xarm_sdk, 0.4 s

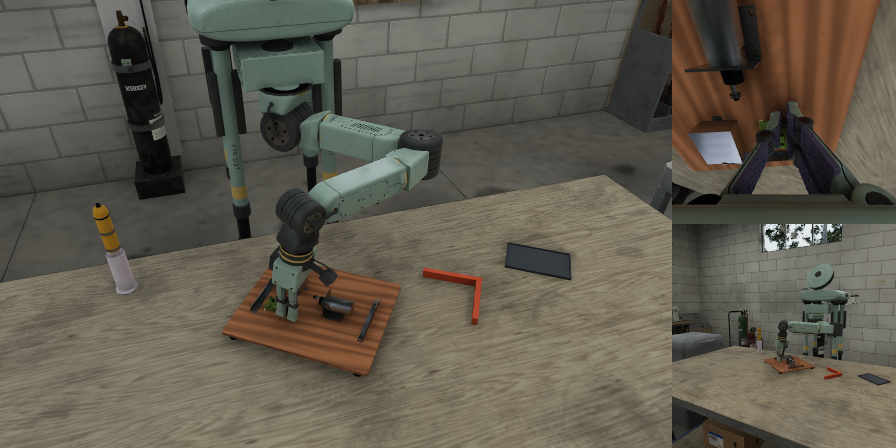R 662 -105 43, -6 -14 -99, 77 -63 4, 6. Base. Camera 1392 -207 779, -78 22 -58, 28 96 -1
arm.set_servo_cartesian([661.8, -104.6, 43.5, 177.6, 8.7, 50.4])
arm.set_gripper_position(41)
base.move(0.0, 0.0, 0.0)

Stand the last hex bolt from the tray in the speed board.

arm.set_servo_cartesian([661.8, -104.5, 42.6, 177.7, 8.7, 50.4])
arm.set_gripper_position(148)
